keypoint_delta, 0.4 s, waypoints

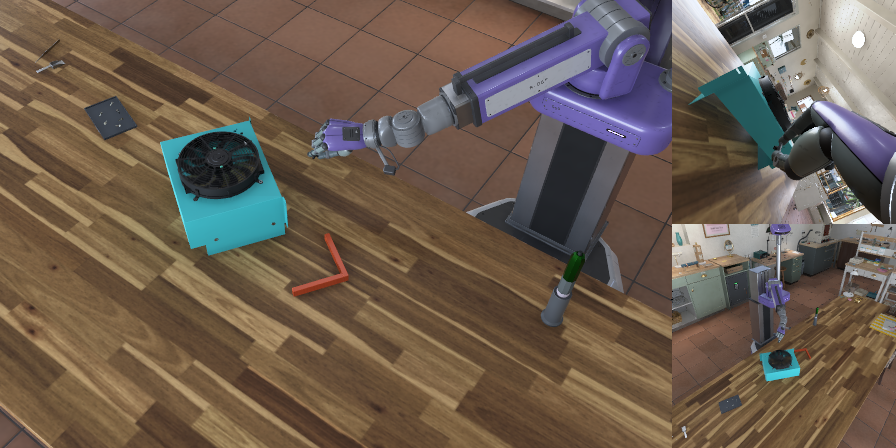R -42 1202 1201, -57 76 31, -82 -51 -26, 0, tips 16 37 122, 16 64 122, 7 33 74, -8 29 67, -17 31 60. Base. Camera 1344, 0 77 63, 100 0 0

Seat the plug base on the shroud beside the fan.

R441495553463480476472482461t501506498i500495499m500500500r500500499l501500501 B500500500
